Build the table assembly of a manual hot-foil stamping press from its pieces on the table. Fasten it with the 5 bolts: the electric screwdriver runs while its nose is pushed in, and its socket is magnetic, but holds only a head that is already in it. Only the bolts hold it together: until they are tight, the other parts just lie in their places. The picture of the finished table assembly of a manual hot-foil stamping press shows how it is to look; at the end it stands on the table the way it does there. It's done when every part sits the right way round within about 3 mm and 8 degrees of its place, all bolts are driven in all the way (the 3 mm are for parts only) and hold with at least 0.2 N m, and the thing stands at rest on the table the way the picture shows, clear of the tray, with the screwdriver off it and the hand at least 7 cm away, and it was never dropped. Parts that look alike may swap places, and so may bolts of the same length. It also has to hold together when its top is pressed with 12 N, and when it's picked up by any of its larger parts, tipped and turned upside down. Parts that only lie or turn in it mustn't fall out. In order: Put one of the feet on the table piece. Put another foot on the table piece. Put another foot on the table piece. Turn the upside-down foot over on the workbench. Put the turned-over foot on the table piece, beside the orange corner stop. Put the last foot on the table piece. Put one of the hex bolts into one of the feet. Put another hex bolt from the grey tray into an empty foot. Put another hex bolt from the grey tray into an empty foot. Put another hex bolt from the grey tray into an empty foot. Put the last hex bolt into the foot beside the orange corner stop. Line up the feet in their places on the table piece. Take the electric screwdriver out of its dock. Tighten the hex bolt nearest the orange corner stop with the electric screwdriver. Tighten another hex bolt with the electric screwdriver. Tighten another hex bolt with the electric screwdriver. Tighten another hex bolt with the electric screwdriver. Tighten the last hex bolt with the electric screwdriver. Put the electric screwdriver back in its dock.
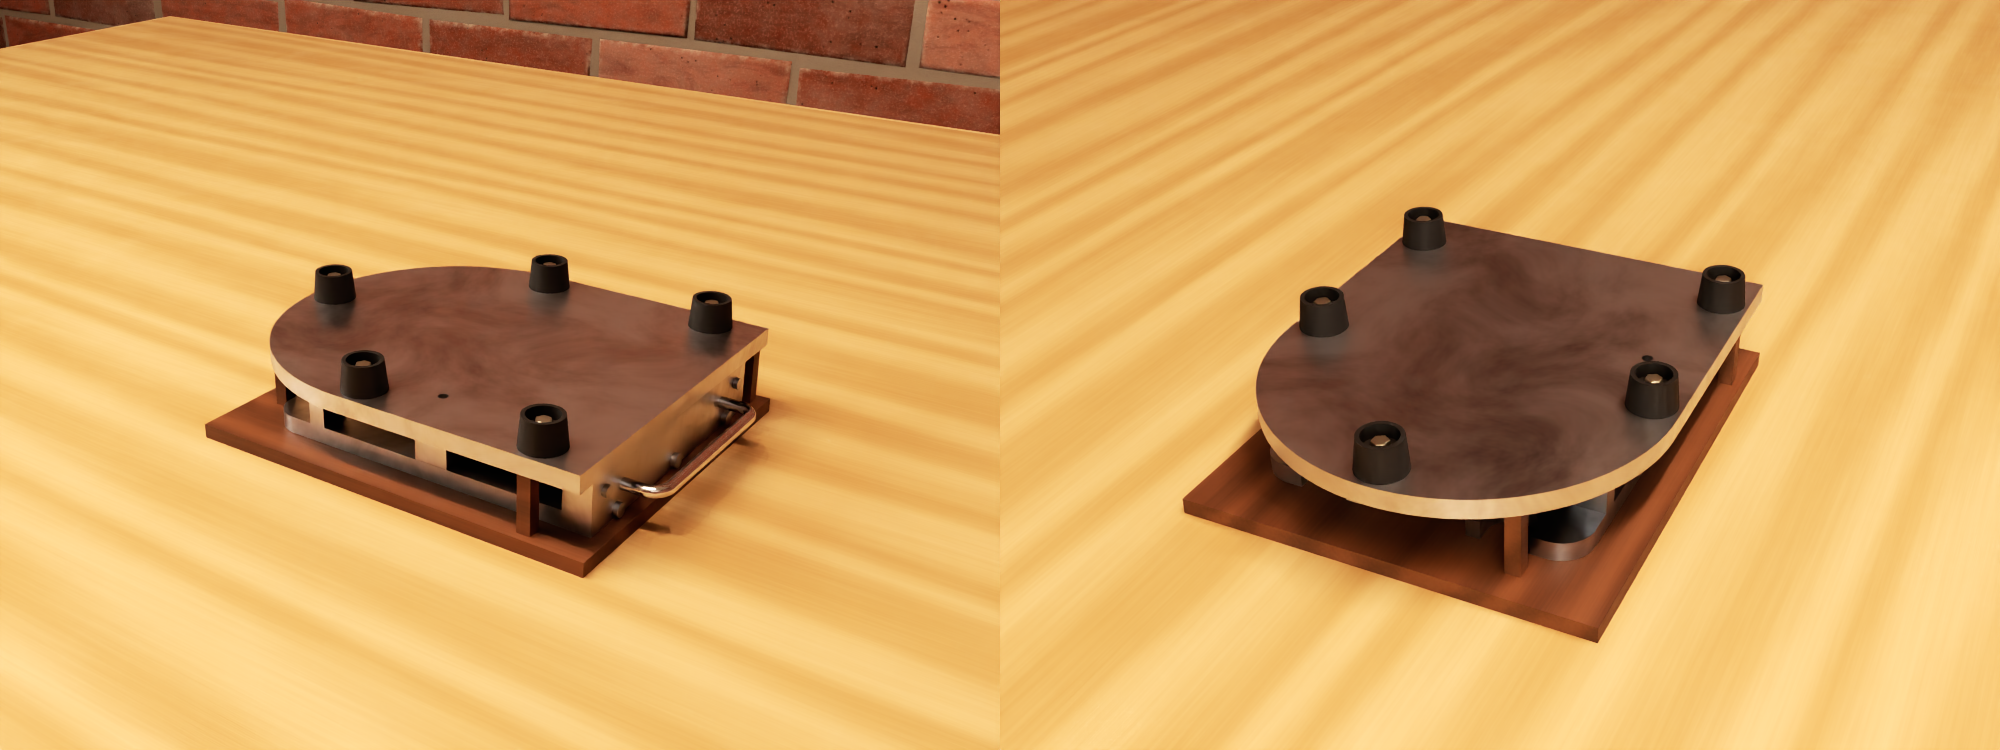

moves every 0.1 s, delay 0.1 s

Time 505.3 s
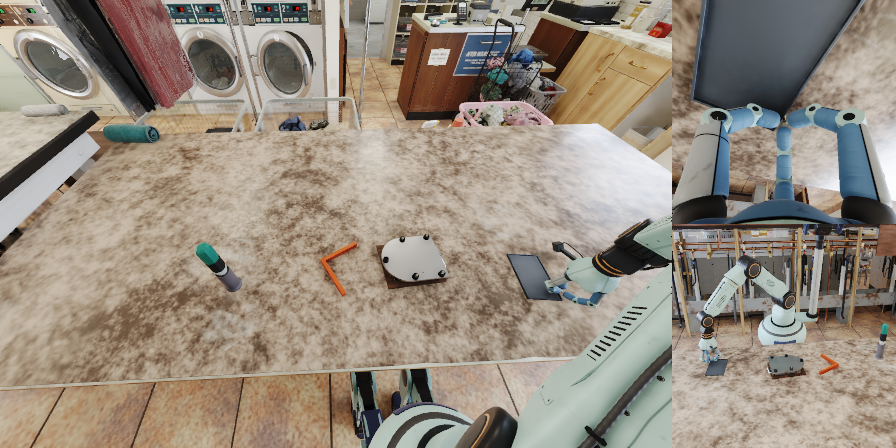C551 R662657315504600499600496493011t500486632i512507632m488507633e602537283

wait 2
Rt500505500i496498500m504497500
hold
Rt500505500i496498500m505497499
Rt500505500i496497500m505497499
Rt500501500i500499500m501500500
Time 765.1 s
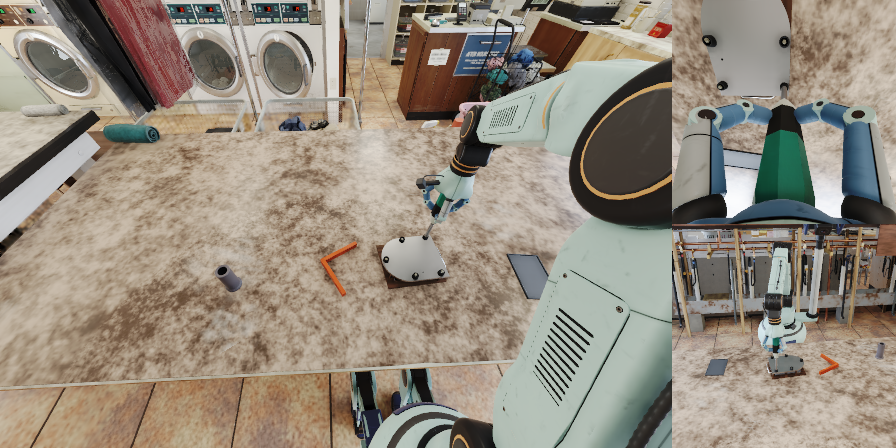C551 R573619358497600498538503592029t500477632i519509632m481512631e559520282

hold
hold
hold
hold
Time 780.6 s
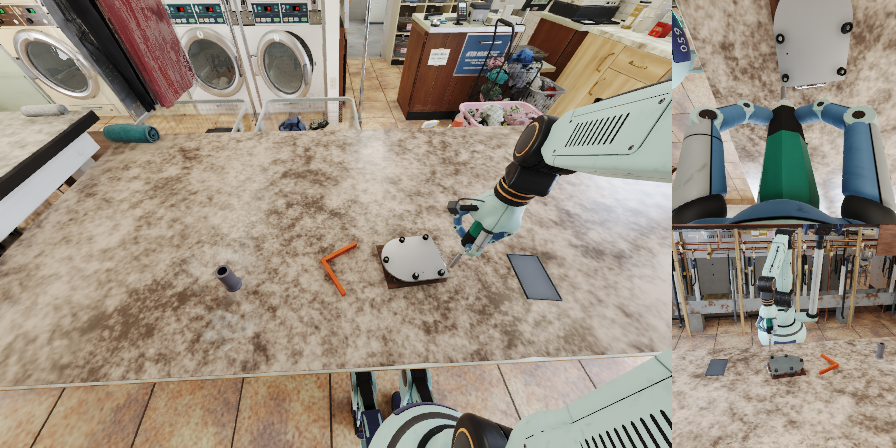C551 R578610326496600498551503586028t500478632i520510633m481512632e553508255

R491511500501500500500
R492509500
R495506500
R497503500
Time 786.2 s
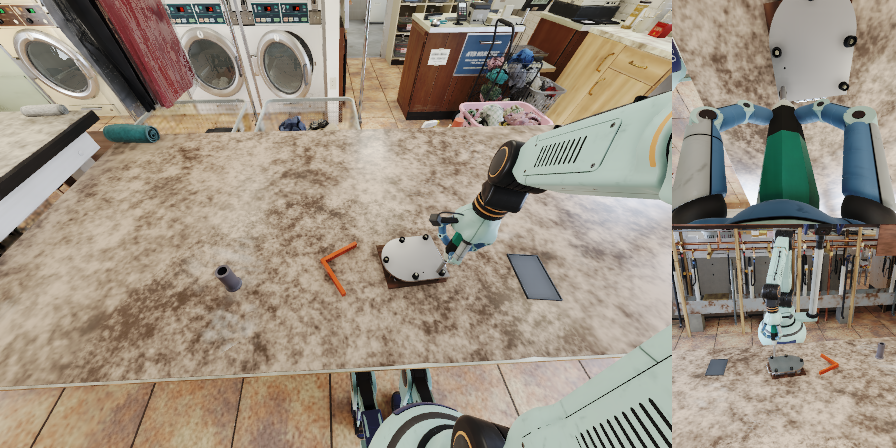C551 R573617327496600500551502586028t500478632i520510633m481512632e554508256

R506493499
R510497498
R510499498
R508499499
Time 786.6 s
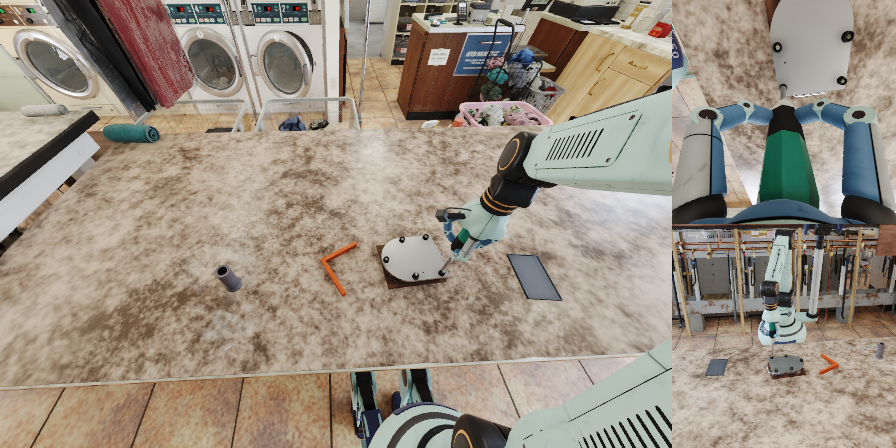C551 R576615327496600500551502586028t500478632i520510633m481512632e554508256

R505499499
R503499499
hold
hold
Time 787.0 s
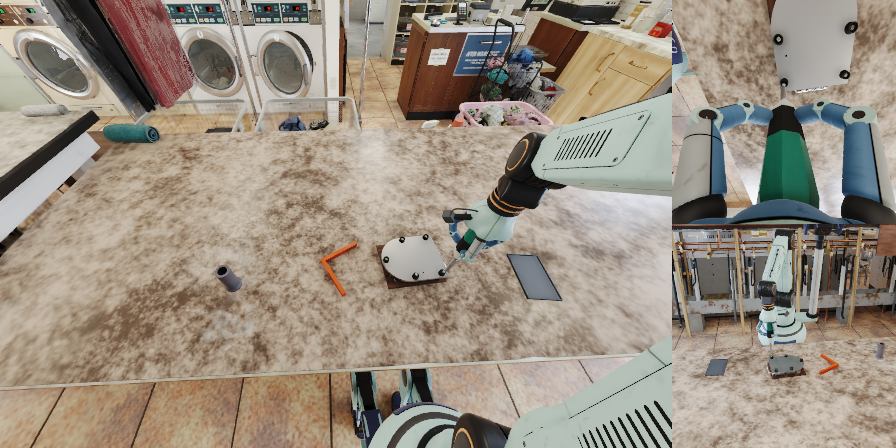C551 R578615326496600500551502586028t500478632i520510633m481512632e554508256

hold
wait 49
R498500500
R497502500
R497503500
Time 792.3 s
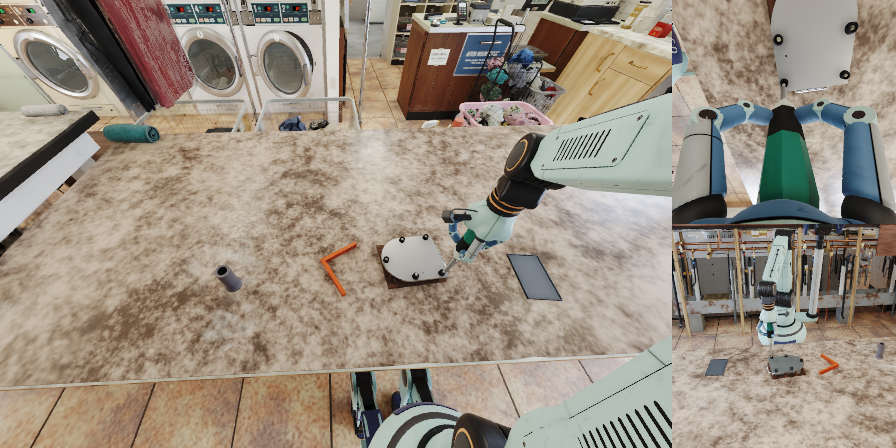C551 R578616326496600500551502586028t500478632i520510633m481512632e554508256

R498502500
R499501500
R500501500
R500501500
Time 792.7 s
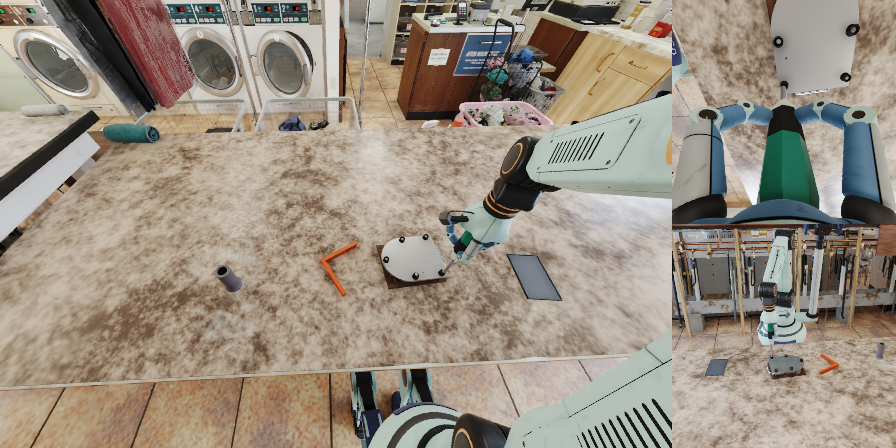C551 R577617326496600500551502586028t500478632i520510633m481512632e554508257

R500501499
R500501499
R501501500
R500501500
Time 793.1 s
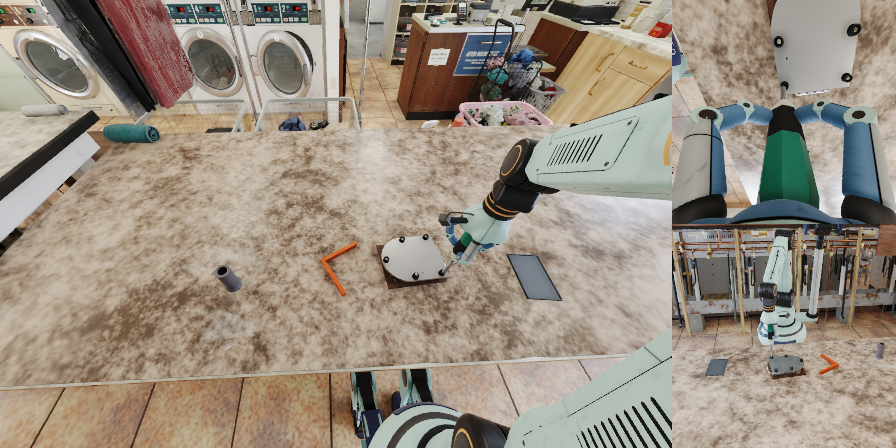C551 R577618326496600500551502586028t500478632i520510633m481512632e554508257

hold
R499500500
hold
hold
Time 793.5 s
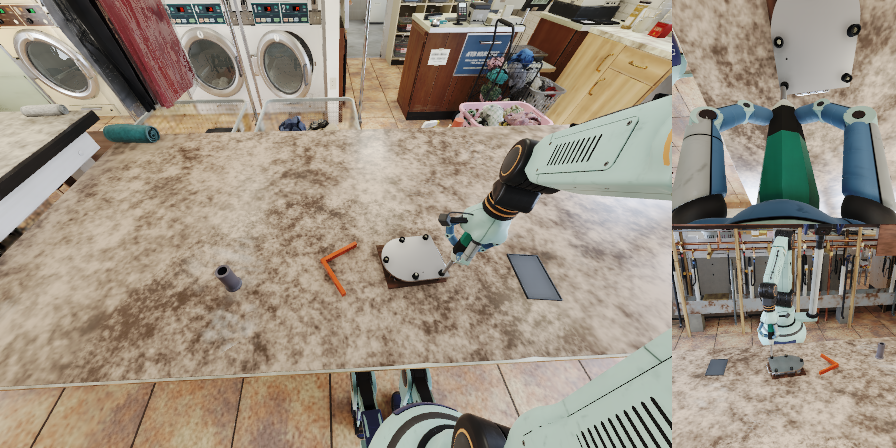C551 R577618326496600500551502586028t500478632i520510633m481512632e554508257

hold
hold
hold
hold
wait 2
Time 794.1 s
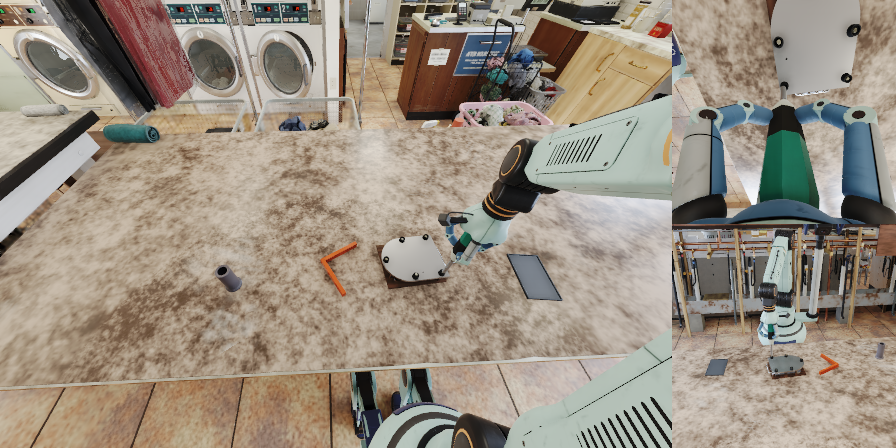C551 R577618326496600500551502586028t500478632i520510633m481512632e554508257

hold
hold
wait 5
R500501501
R500502501
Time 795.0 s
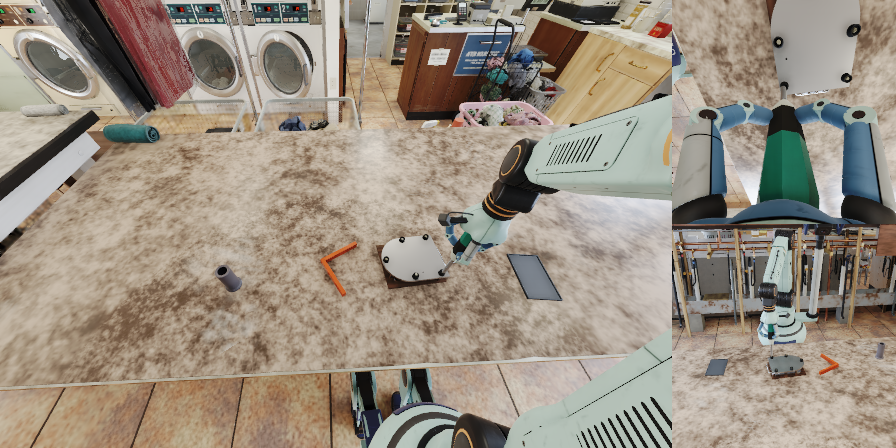C551 R577618326496600500551502586028t500478632i520510633m481512632e554508257

R500503501
R499503500
R499504500
R500504500
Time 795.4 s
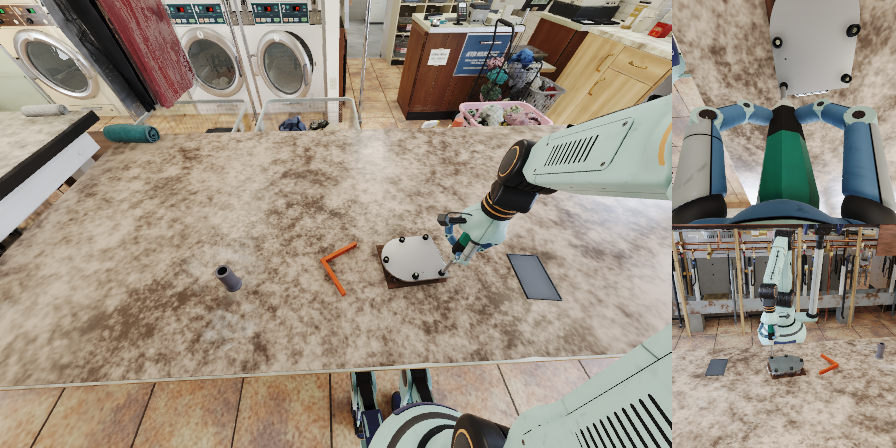C551 R577618327497600500551502586028t500478632i520510633m481512631e554508258

hold
R500503499
hold
hold
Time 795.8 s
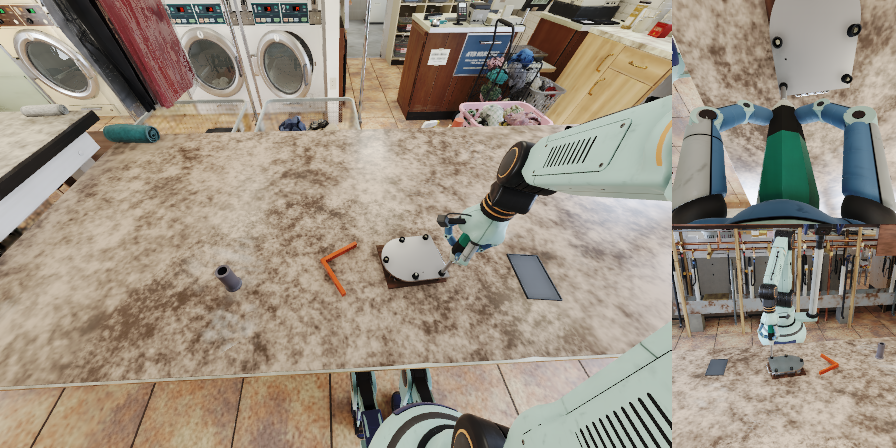C551 R577619327497600500551502586028t500478632i520510633m481512631e554508258

hold
Ri474486478
hold
hold
hold
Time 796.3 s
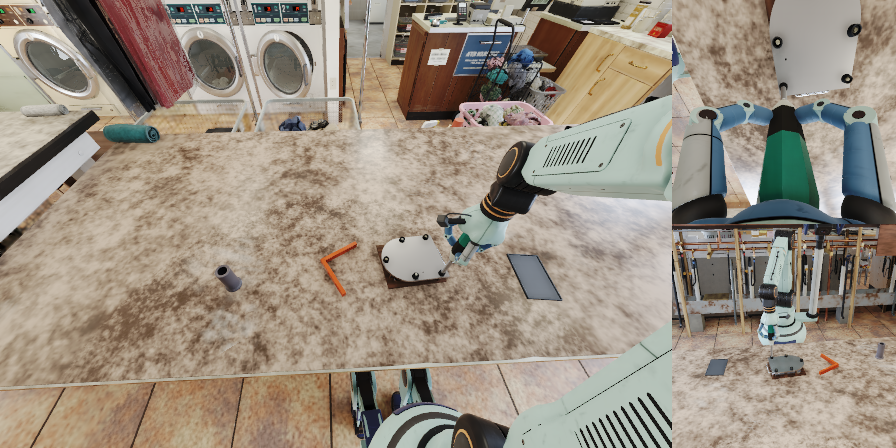C551 R577619327497600500551502586028t500478632i520510633m481512631e554508258

hold
hold
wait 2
R500503500
hold
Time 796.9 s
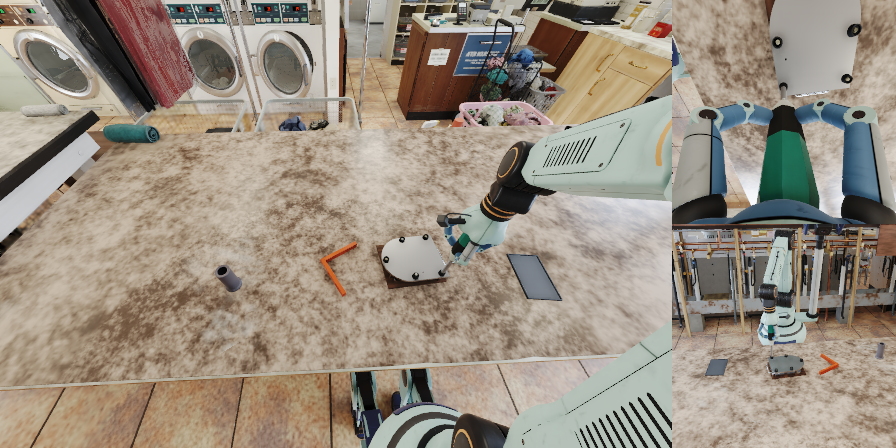C551 R577619327497600500551502586028t500478632i520510633m481512631e554509258

R500503500
hold
hold
hold
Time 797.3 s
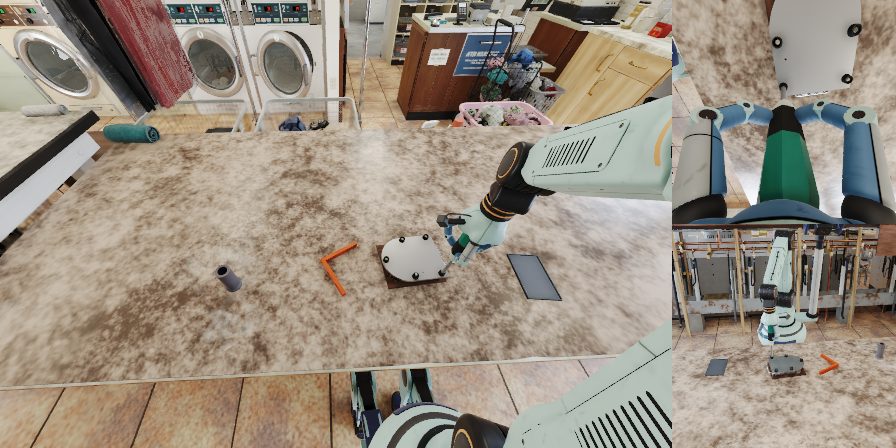C551 R577619327497600500551502586028t500478632i520510633m481512631e554509258

hold
hold
hold
hold
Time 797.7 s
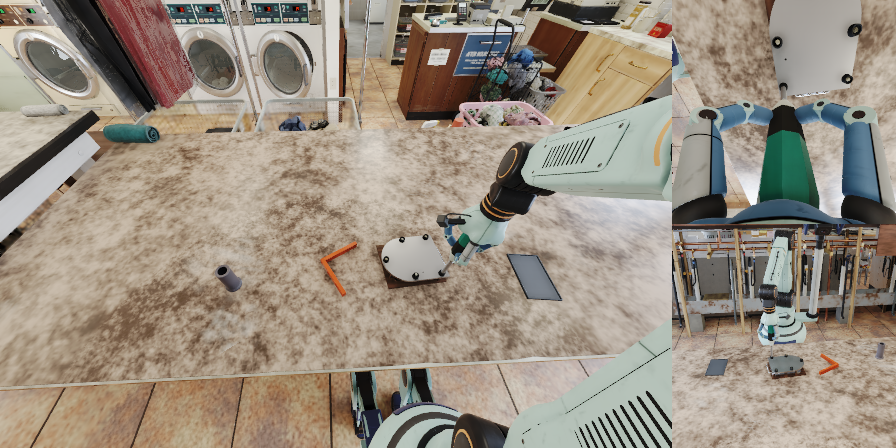C551 R577619327497600500551502586028t500478632i520510633m481512631e554509258

hold
hold
hold
hold
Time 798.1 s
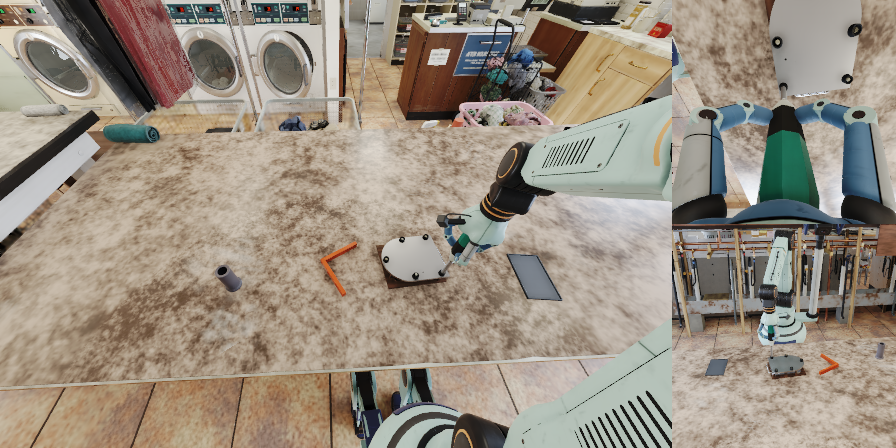C551 R577619327497600500551502586028t500478632i520510633m481512631e554509258

R500504499
R500507499
R500509499
R500510500m524487480
